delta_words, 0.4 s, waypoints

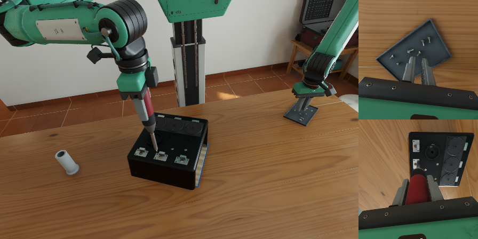R -111 311 386, 1 100 0, 10 0 99, 36. L 496 588 676, 0 100 0, -100 0 0, 13. Camera 624, -5 67 74, 100 8 0

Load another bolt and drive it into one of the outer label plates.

R up 1 close 36 L down 21 near 1 tipaway 0
